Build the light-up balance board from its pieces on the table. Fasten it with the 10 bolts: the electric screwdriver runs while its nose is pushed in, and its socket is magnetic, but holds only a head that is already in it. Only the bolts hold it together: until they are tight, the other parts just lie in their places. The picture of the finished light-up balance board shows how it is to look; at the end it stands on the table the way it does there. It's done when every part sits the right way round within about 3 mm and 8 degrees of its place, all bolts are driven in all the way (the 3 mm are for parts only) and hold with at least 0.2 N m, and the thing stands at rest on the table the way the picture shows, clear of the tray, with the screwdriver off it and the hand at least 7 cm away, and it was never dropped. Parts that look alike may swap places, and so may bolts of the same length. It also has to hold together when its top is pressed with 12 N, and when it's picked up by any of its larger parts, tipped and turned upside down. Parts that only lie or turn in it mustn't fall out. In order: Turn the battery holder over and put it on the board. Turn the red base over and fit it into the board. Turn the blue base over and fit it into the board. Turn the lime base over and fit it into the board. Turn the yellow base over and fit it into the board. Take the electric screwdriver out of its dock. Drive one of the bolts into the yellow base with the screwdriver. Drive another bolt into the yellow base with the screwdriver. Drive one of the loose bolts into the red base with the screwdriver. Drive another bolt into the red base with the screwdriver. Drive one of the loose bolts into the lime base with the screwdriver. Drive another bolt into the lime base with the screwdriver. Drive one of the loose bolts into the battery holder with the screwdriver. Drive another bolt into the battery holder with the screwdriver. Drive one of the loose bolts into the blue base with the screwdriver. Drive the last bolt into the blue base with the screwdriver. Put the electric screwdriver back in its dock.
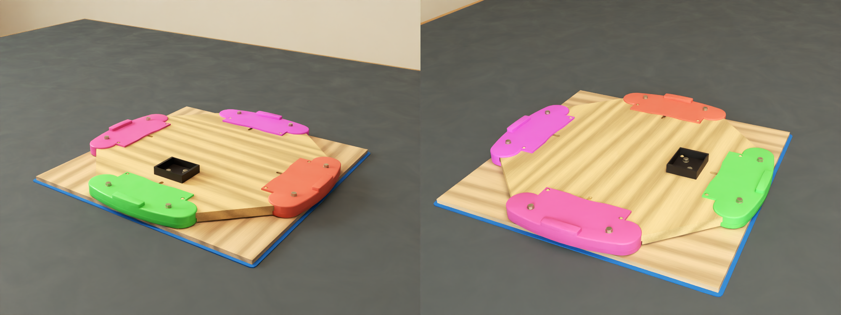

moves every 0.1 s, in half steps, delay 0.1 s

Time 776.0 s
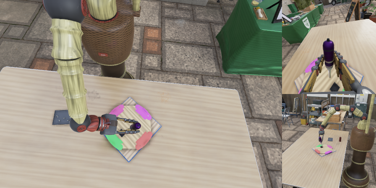C563 R508691297584554508501512401034e451568357

R590496488485500473500
R578502491488500476500
R559510496491500482500e529558483
R536514497493500487500
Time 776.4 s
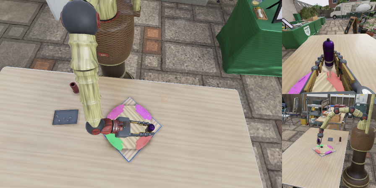C563 R527692294592539504503503400034e459578355

R518510500
R505512505
R499504502500502498500
hold
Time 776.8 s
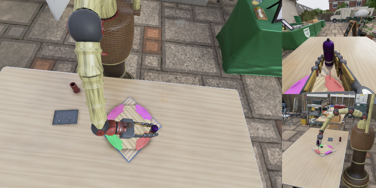C563 R531695294593536503503500400034e462584353

hold
hold
hold
hold
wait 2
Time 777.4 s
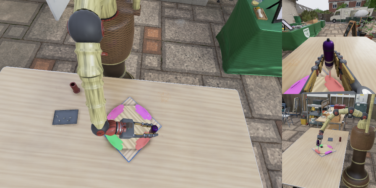C563 R530695294593535502503500400034e462584353

R499494502
hold
hold
hold
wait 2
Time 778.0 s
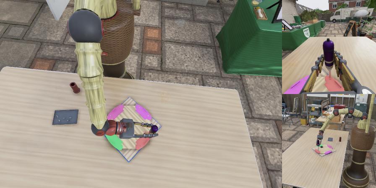C563 R531695294593535502503500400034e462584353

hold
hold
hold
hold
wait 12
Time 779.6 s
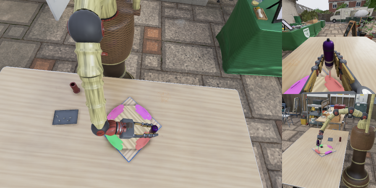C563 R531695294593535502503500400034e462584353

hold
hold
hold
hold
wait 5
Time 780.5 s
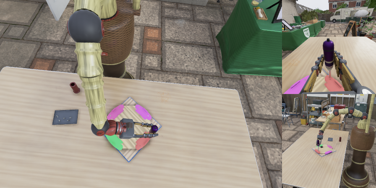C563 R531695294593535502503500400034e462584353

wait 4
R497498503
R497502505498500499500
R497504503
R497504503
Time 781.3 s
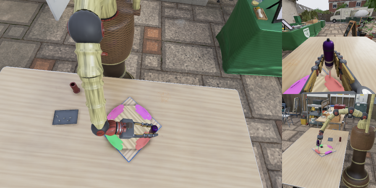C563 R530696294594535502503499400034e462585353

R497502503
hold
R498498500
hold
